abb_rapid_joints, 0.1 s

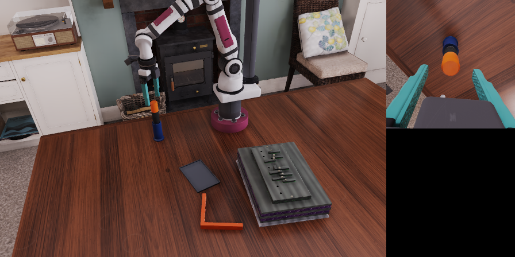R joints 87 11 112 -18 66 -156, 18 -338 967, 0 0 -100, 77 -64 0, 65. Camera 1127 -416 1604, -79 17 -59, 25 97 -5
MoveAbsJ [87.2,11.1,112.2,-18.0,66.3,-155.6], vmax, fine, tool0;
g_MoveTo 65.1;

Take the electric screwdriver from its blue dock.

MoveAbsJ [87.1,13.2,114.4,-16.3,61.1,-153.9], vmax, fine, tool0;
g_MoveTo 59.0;
